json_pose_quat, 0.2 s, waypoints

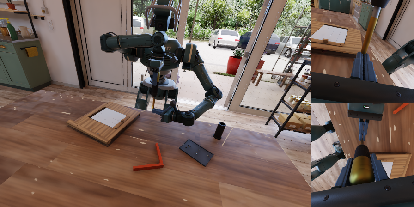R 413 52 281, 0 -1 -100, 100 -2 0, 36. L 417 62 102, -34 -92 -18, -94 35 1, 2. Base. Camera 1106 177 563, -85 -14 -51, -21 97 8
{"right": {"position": [0.413, 0.052, 0.281], "rotation": [0.004, 0.714, 0.700, -0.004], "gripper": 0.036}, "left": {"position": [0.417, 0.062, 0.102], "rotation": [0.528, 0.439, -0.629, 0.365], "gripper": 0.002}, "base": [0.000, 0.000, 0.000]}

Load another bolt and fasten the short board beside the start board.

{"right": {"position": [0.413, 0.052, 0.282], "rotation": [0.005, 0.714, 0.700, -0.003], "gripper": 0.000}, "left": {"rotation": [0.529, 0.439, -0.628, 0.365], "gripper": 0.015}}
